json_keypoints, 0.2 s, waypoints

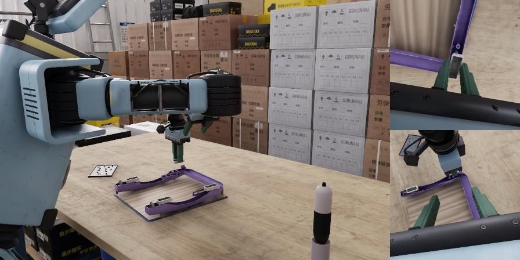R 550 -128 228, 18 65 -74, 97 -26 0, 61. L 583 6 90, 0 0 -100, 16 99 0, 20. Base. Camera -327 -1058 514, 67 71 -22, 72 -69 -2
{"right": {"points": [529.1, -205.8, 316.5, 511.0, -117.3, 227.7, 589.6, -138.5, 227.8]}, "left": {"points": [582.7, 6.5, 210.0, 586.3, 26.2, 90.0, 580.1, -13.3, 90.0]}, "base": [0.0, 0.0, 0.000]}

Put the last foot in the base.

{"right": {"points": [529.1, -205.6, 316.7, 511.0, -117.1, 227.7, 589.6, -138.3, 227.9]}, "left": {"points": [565.6, 10.6, 195.9, 568.6, 28.2, 75.9, 563.0, -7.6, 76.0]}}
